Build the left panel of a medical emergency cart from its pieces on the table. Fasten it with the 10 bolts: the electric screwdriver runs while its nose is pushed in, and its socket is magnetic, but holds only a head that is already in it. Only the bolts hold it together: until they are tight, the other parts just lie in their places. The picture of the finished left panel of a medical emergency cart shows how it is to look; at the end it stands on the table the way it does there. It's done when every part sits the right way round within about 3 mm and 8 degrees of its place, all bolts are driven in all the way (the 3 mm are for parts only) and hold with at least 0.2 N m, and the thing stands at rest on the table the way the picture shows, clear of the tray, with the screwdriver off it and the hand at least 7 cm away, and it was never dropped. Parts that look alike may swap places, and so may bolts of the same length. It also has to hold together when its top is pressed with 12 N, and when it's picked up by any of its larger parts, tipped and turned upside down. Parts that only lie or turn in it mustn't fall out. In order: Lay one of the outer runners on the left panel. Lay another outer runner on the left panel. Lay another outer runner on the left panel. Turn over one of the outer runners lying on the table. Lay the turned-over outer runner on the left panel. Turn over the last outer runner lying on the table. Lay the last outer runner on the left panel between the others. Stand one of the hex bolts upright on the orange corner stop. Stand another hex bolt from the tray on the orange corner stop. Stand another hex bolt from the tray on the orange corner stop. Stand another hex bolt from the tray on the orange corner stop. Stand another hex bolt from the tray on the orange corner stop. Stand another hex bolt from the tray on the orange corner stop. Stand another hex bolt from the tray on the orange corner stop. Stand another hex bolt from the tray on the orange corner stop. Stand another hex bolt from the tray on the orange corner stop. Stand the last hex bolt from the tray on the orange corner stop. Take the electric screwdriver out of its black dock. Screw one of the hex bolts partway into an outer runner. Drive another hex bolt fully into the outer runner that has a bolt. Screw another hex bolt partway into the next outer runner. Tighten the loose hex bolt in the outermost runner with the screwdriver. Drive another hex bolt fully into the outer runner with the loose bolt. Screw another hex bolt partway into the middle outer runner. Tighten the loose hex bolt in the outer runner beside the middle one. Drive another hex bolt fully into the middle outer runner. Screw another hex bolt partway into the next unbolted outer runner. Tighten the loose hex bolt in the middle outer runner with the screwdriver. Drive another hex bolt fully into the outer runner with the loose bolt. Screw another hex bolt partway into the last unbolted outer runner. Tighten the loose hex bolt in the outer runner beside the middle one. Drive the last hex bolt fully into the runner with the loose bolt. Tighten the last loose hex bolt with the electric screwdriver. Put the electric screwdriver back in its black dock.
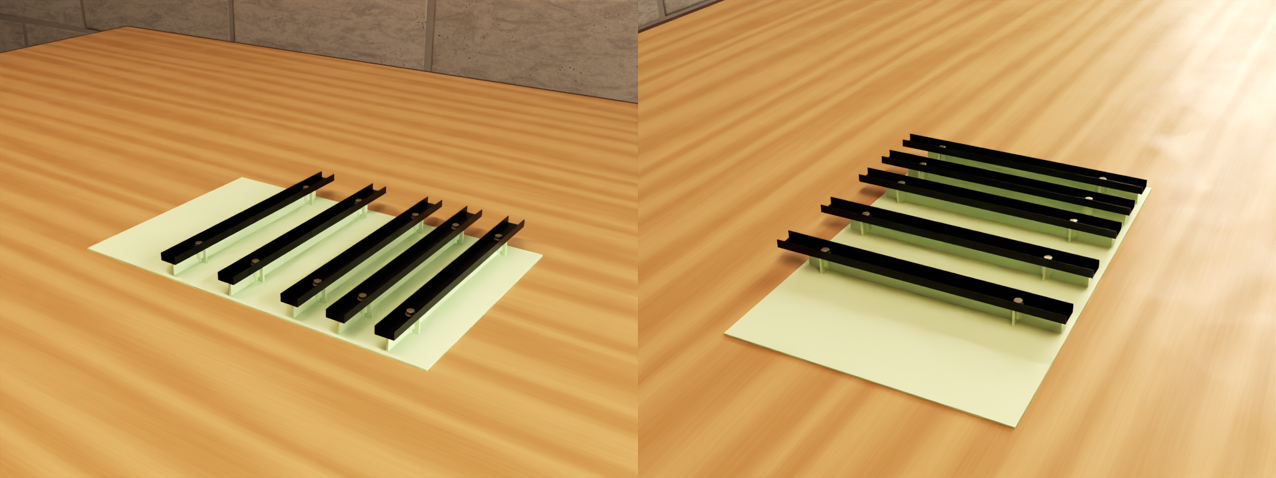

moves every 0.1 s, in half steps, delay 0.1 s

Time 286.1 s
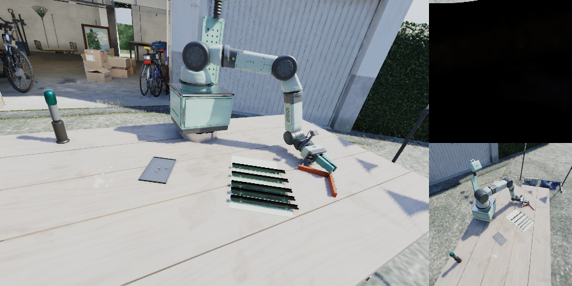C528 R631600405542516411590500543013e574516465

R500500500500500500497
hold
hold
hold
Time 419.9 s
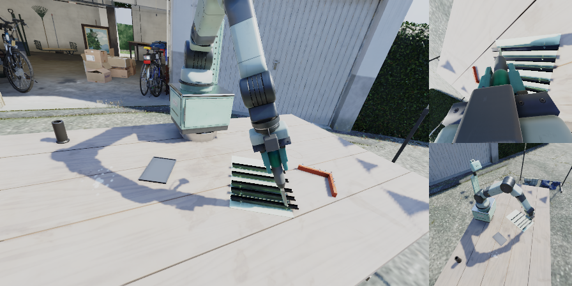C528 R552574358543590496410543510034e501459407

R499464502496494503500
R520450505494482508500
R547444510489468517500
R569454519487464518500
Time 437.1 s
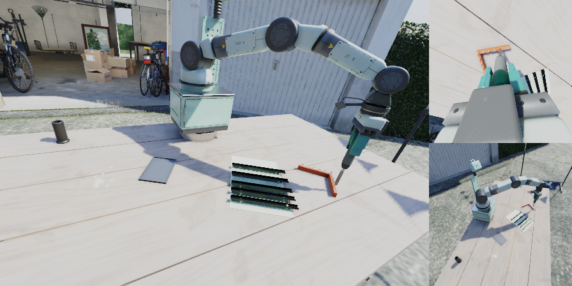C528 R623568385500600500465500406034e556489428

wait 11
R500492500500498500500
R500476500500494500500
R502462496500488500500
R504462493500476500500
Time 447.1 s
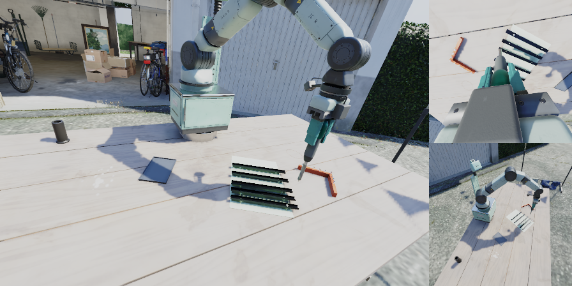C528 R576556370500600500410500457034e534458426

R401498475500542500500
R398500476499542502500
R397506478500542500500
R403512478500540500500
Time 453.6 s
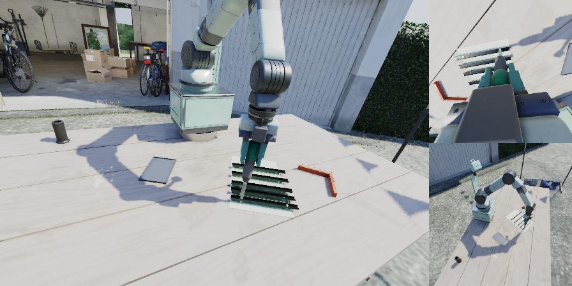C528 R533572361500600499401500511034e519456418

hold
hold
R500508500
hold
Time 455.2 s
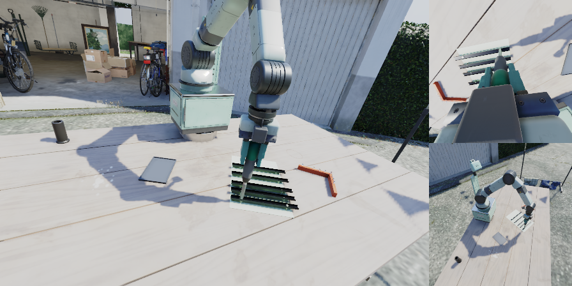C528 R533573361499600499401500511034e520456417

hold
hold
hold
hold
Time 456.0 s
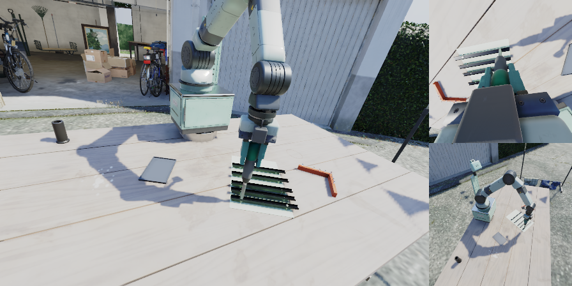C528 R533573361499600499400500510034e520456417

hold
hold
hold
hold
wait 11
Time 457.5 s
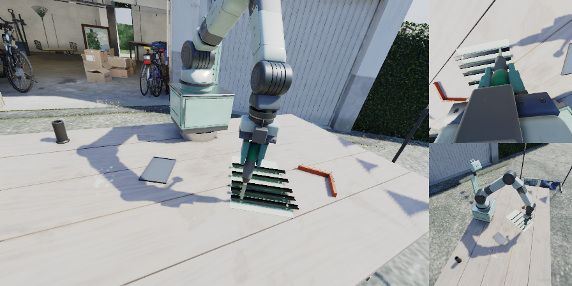C528 R533573361499600499401499511034e520456417

R506502501501500503500
R514496498500500509500
R521498497500500513500
R524502496501500516500
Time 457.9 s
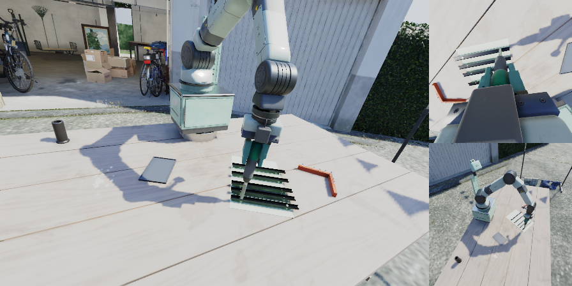C528 R535572361494600500401494511034e525458419

R530504497501500521500
R533506496502500523500
R535508497502500523500
R531510496502500523500
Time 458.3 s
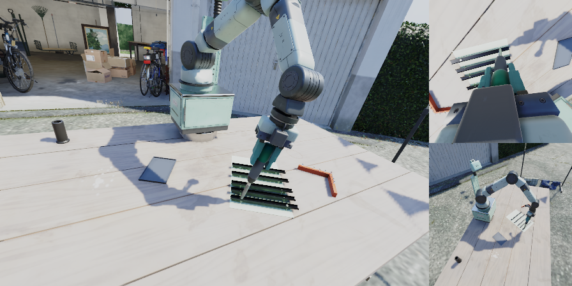C528 R541573360475597502404475511034e538468421

R529510496503500521500
R526510497502500519500
R521508499500498513500
R516506499501498512500
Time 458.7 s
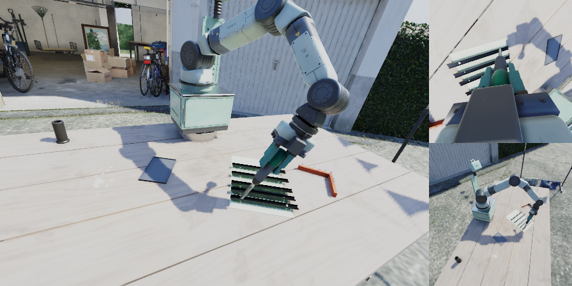C528 R546575359460592504409460510034e544476421

R510504498
R503498499
R503496499
R503492499
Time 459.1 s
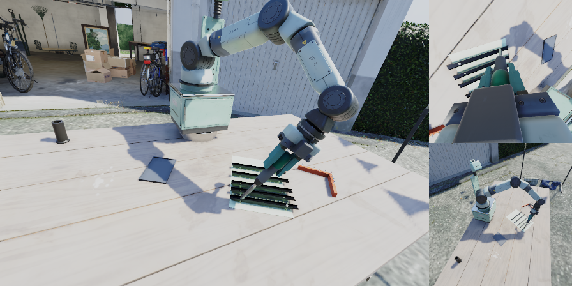C528 R548576359455589504411455509034e547481421

R503492499
R501496498499500502500
hold
R500498500
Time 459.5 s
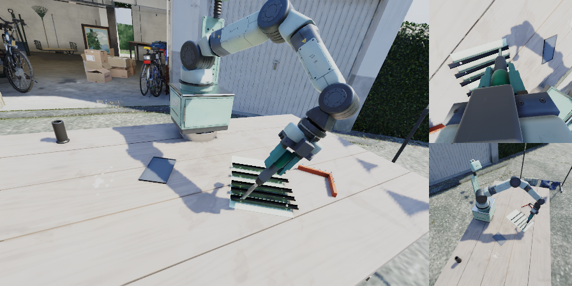C528 R549575359455589504411455509034e547480421

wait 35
R500496500
R500478500
R504456500504494497500
R519436503512478490500
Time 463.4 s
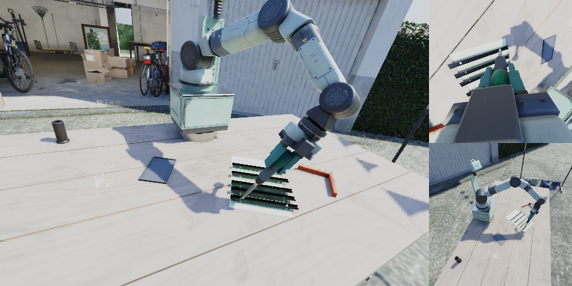C528 R549573359455589504411455509034e547479421

R536430509517462484500
R555440519516458481500
R572452527515458483500
R584464529513460484500
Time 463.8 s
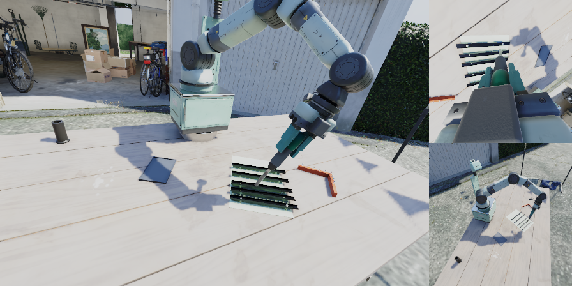C528 R556560361464593503408465483034e542469424

R586474530510464485500
R587480532510464485500
R585482531509466487500
R583488530506468487500
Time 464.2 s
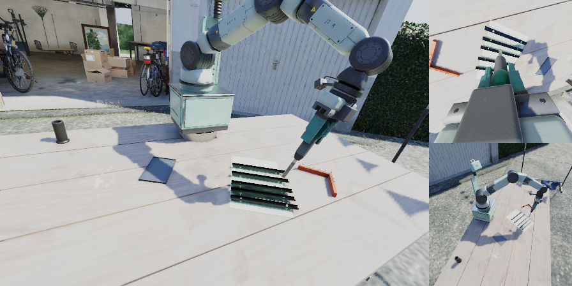C528 R577553369476597502415480451034e544468427

R583494530506468487500
R585494531504468487500
R583492535504468487500
R581494538504468488500
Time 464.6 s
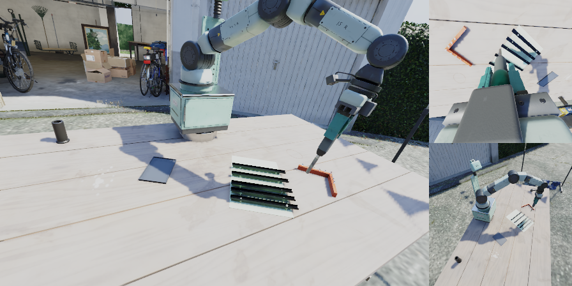C528 R594551375484599501426489433034e547471428

R581496538502468487500
R579502539502466487500
R572504538502468487500
R559508534502472487500
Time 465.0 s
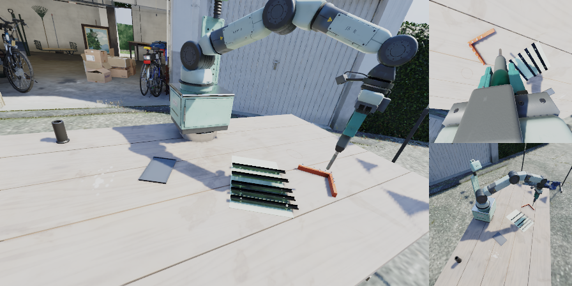C528 R614551384494600500447497415034e553478431

R549508527501476489500
R537512516499484493500
R526514511
R514514507
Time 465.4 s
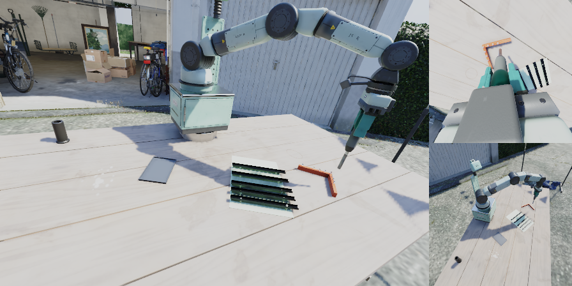C528 R624554389500600500461500408034e556482432

R505512503
R500508500
hold
hold
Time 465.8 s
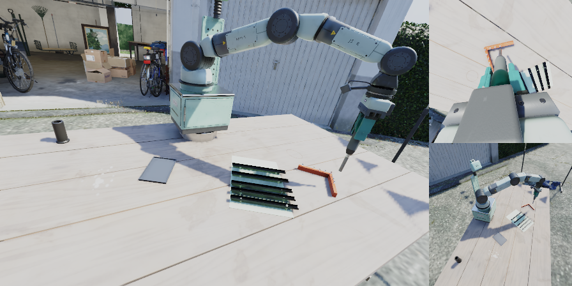C528 R625557390500600500461500408034e556483432

R500498500
hold
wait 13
R500502500
R498518499
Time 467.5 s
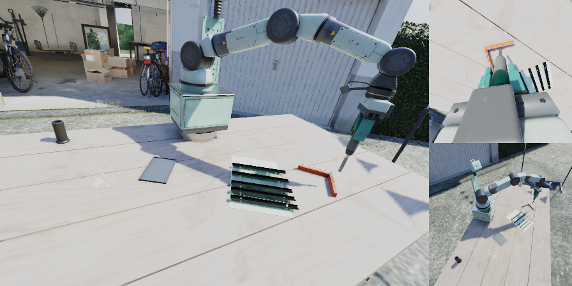C528 R625557390500600500461500408034e556483432

R498548499
R497562501499500497500e501516489
R499544502
hold
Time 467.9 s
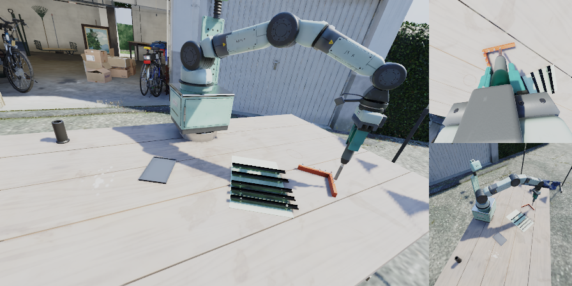C528 R624567390501600500461500408034e557486431

hold
hold
R500498500
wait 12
R499498497503500499500
hold
hold
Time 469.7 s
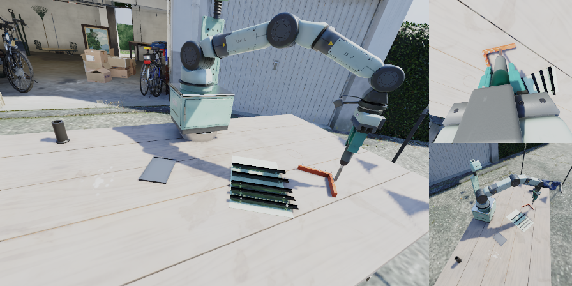C528 R624568389502600500461501408034e556486430

hold
hold
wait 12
R500502500
R500506500
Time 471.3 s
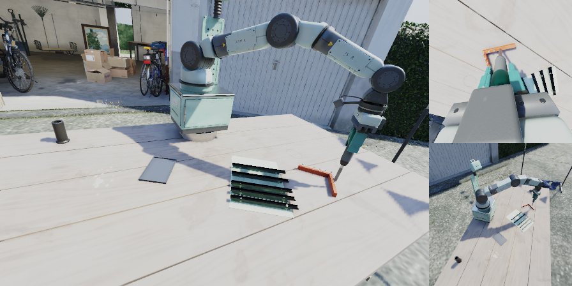C528 R624568390502600501461501408034e556486430

R500506500
hold
hold
hold
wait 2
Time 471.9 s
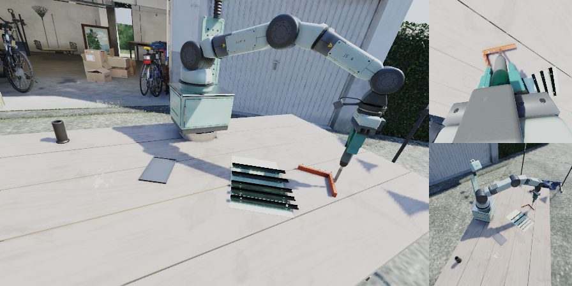C528 R624569390502600501461501408034e557487430

hold
hold
hold
hold
hold
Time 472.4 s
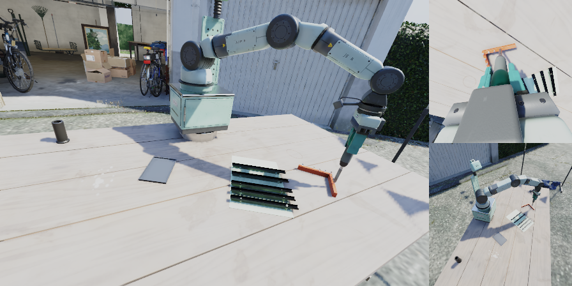C528 R624569390502600501461501408034e557487430

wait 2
R500498500
R498484499500504500500
R496466498500510500500
R479458489500532500500
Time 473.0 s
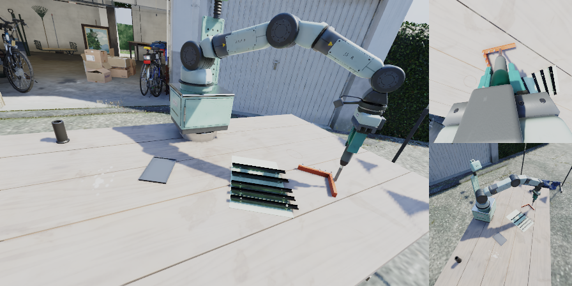C528 R624566389502600501457501410034e556485430

R457462479500558500500
R436472468501568503500
R424480464501566503500
R414486462500560500500
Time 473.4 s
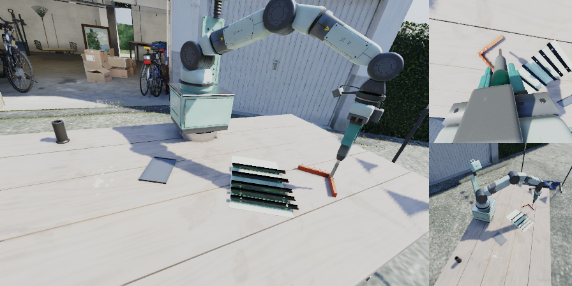C528 R611560383501600500421501439034e550473430

R409492459500556500500
R403498456501556503500
R404502459501554503500
R409506459499552502500
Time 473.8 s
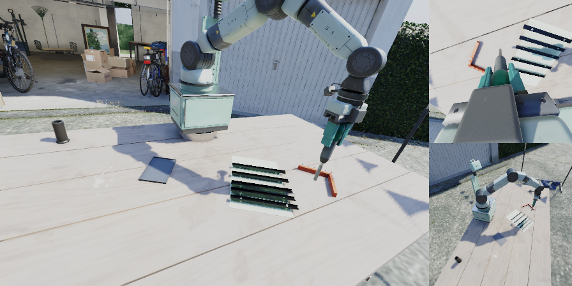C528 R590559374501600500403501478034e541464428

R415510460499550502500
R420516464499542502500
R434520471500528500500
R453524481500516500500
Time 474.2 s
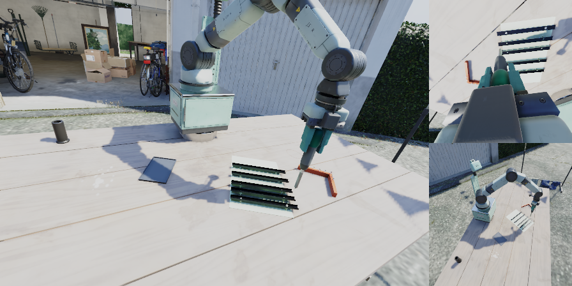C528 R573563367500600500400500509034e536461425

R474524494
R489518499
R496514500
R501508503500500500500
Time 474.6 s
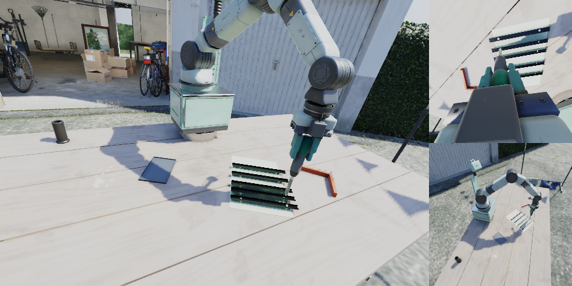C528 R569568366500600500401500511034e535462423

R501504503
hold
R500500500
hold
hold
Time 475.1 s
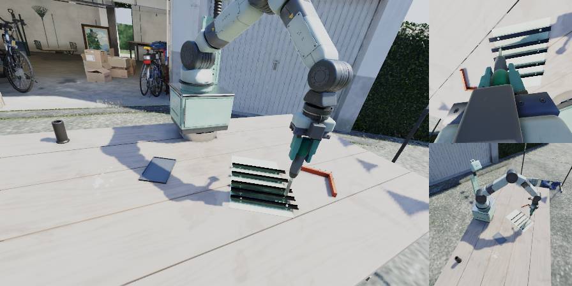C528 R569569366500600500401500511034e535462423

hold
hold
hold
hold
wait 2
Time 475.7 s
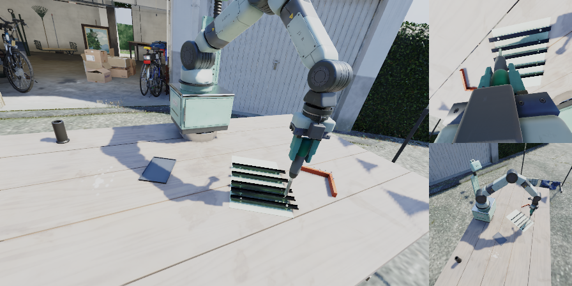C528 R569569366500600500401500511034e535462423

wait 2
R500500500
R498506499
R497514501501500498500
hold
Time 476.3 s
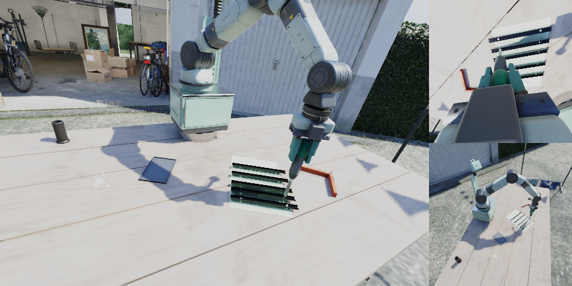C528 R569570366501600500401501511034e535463422

hold
R500498500
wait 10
R500502500
R500504500
hold
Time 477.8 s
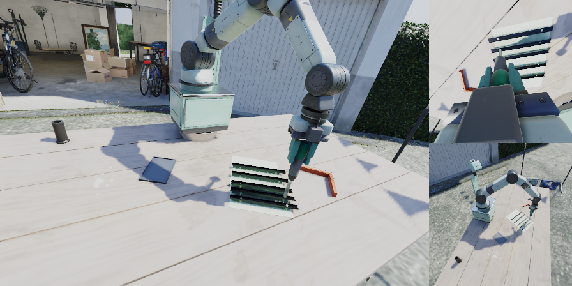C528 R569571366501600500401501511034e535463422

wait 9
R500504500
R502508501
R501510498
R501508498
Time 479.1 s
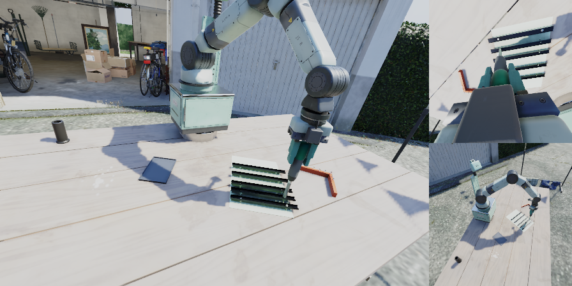C528 R569572366501600500401501511034e535464422

R500508500
R500508500
R500508500
hold
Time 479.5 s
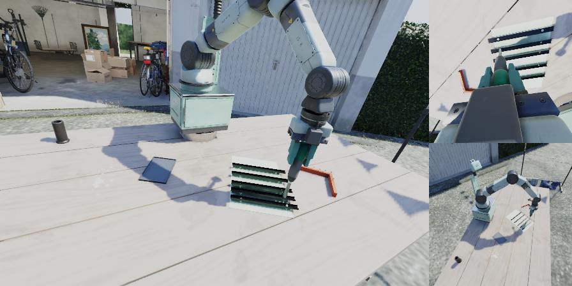C528 R569572366501600500401501511034e536464422

hold
hold
hold
R499508502
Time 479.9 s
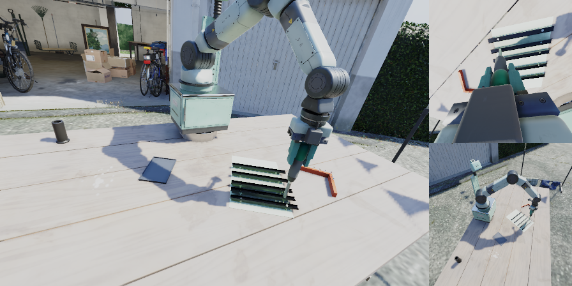C528 R569572366501600500401501511034e536464422

hold
hold
R500504500
R500500500
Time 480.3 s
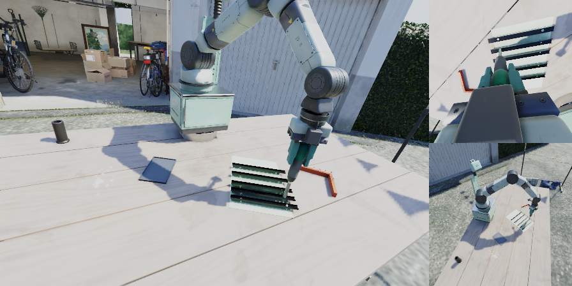C528 R569572366501600500401501511034e536464422

R500500500
R500500500
hold
hold
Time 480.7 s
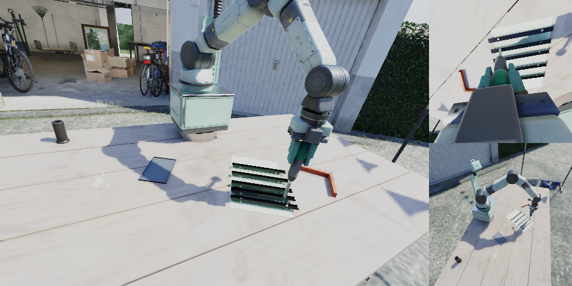C528 R569572366501600500401501511034e535464422

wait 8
R506502501500500504500
R513502500500500509500
R521502499502500514500
R524504496503500517500
R530506497503500521500
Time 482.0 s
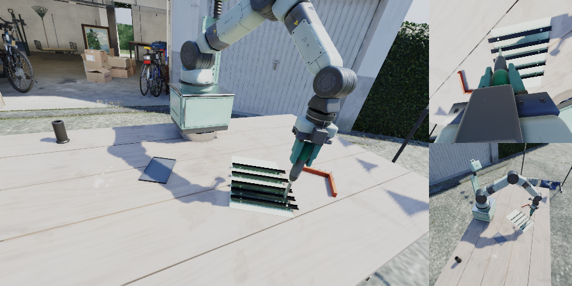C528 R572572366494600501401494511034e540467423

R534506495502500523500
R534508495502500523500
R532508494502500523500
R529508496503500521500
